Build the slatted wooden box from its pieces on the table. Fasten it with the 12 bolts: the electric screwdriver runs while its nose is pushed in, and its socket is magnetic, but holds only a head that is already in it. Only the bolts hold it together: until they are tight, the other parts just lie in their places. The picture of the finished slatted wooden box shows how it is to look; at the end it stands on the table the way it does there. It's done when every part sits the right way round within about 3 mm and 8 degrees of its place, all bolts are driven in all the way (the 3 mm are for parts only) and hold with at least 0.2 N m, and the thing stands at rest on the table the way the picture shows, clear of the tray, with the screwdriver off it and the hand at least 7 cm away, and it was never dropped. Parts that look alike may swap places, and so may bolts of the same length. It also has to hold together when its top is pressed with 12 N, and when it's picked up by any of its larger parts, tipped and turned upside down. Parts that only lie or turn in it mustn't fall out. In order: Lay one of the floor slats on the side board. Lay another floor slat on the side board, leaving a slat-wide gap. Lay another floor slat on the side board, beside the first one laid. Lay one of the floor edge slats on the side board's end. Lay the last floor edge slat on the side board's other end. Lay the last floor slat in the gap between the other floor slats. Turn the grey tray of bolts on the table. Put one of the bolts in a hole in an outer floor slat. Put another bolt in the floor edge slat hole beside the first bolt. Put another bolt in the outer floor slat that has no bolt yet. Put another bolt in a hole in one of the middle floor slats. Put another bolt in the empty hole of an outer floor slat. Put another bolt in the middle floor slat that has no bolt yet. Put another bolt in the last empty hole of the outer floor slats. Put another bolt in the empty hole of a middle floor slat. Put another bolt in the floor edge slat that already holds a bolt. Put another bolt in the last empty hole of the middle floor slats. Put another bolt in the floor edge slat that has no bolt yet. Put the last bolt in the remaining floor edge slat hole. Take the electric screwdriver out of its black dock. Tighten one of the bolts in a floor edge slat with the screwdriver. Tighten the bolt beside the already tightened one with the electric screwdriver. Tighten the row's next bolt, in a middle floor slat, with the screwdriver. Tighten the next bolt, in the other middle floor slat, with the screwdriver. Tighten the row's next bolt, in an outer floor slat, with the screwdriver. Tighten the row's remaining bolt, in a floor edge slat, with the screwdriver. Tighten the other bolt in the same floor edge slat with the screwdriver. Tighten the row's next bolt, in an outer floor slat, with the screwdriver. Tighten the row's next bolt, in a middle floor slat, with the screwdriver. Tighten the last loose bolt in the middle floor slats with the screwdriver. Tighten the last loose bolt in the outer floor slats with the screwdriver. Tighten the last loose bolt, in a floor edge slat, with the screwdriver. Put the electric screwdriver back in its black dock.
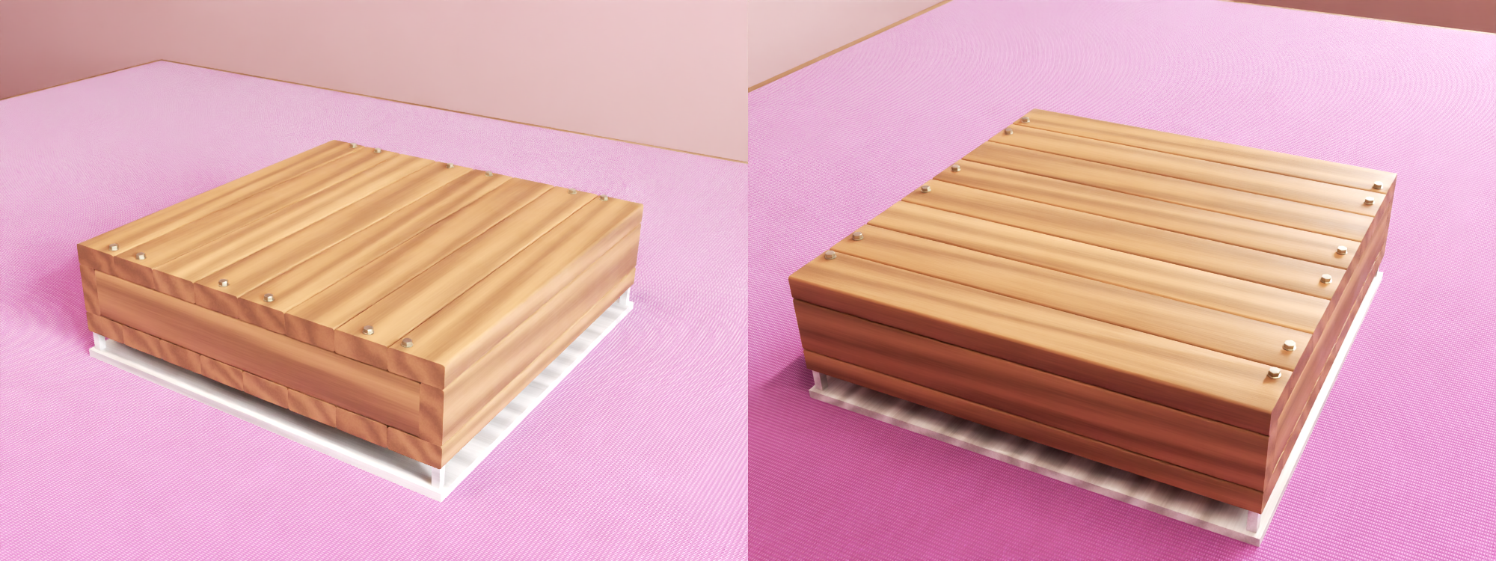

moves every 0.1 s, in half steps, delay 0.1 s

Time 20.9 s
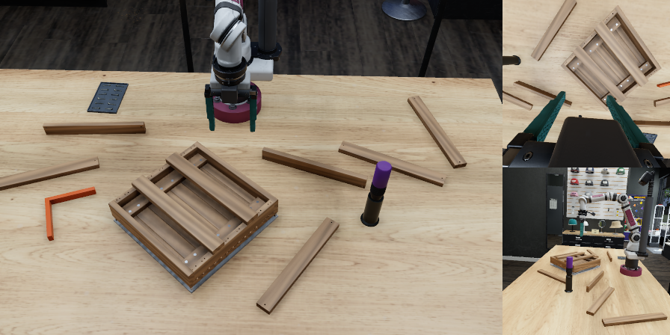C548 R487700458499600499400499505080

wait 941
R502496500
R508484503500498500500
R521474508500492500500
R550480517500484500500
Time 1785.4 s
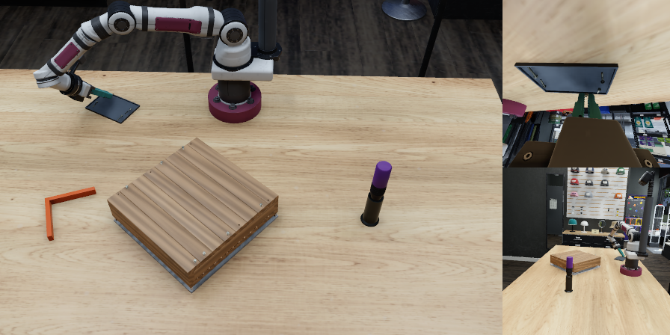C548 R383763566543572555420502560006

R530454420461478481500
R537462405453474478500
R538470397449472479500
R541474395449470481500
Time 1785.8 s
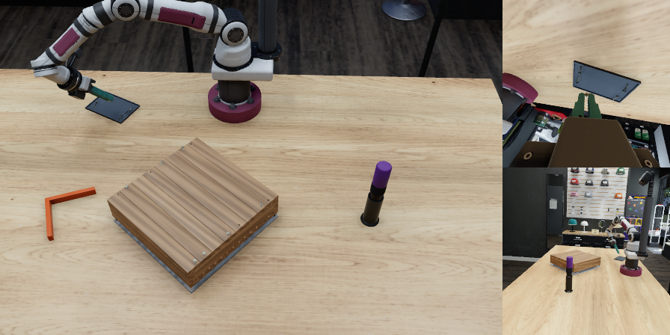C548 R389754549544580540413528540006

R543476396448470483500
R545476396450472485500
R547476397449472487500
R547474397447472489500
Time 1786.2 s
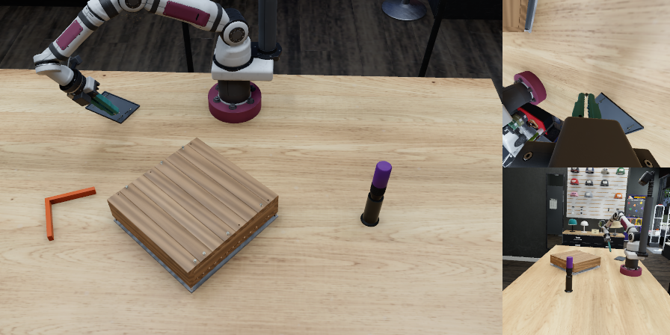C548 R398749527546586520412546506006

R549472397446474493500
R550472399448474495500
R552472400448474497500
R552472400447474499500
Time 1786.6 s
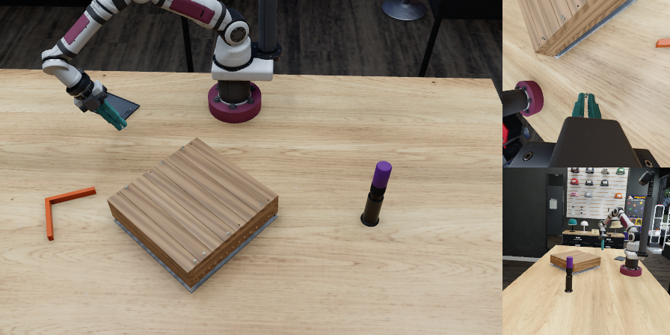C548 R409743505549587498416546470006

R554472402447474501500
R556472402446476505500
R558474403446478509500
R559480405445478511500
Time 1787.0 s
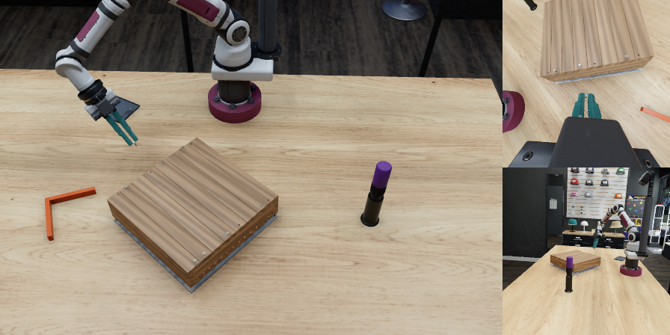C548 R421738484549584475424526440006

R550498424454482510500
R536520445464488508500
R522528469479494504500
R508524487
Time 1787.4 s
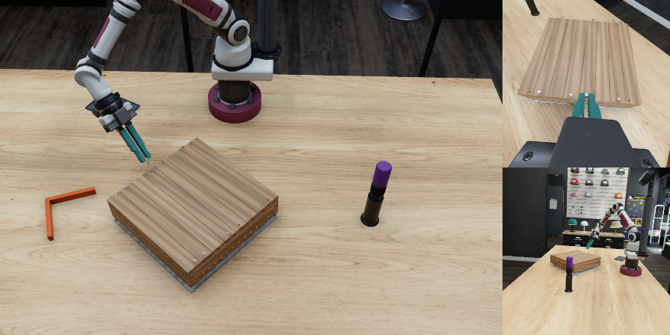C548 R431739470548577457432502427006

R501514496498500502500
R500506500
hold
hold
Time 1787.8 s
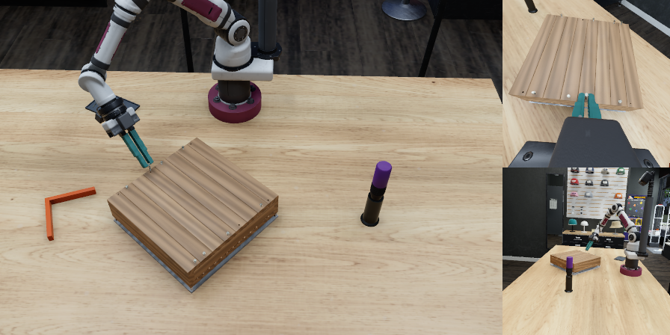C548 R431742469547576456432500427006

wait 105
R498504500
R498506500
R500506500
R500506500
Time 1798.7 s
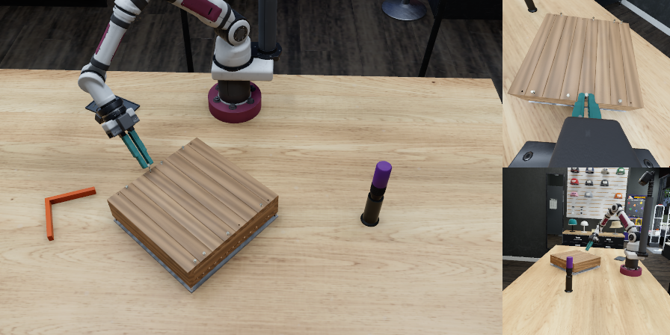C548 R431742469547576456432500427006

hold
R500502500
R500502500
R500502500
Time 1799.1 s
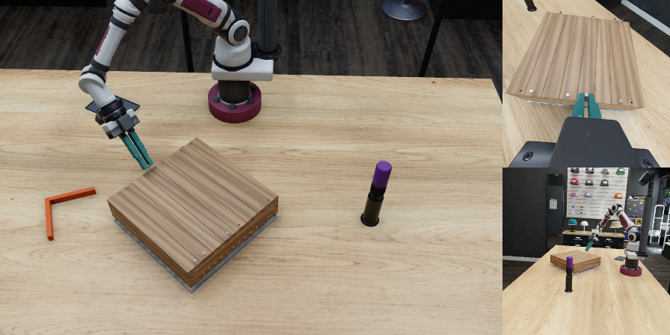C548 R431743469547576456432500427006

R500502500
R500502500
R500502500
R500504500
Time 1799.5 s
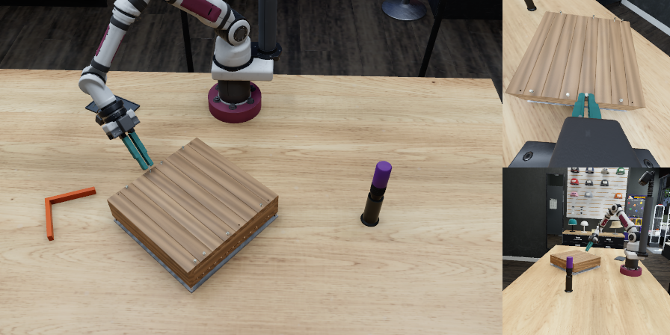C548 R431744469547576456432500427006

R500506500
R500506500
R500508500
R500508500
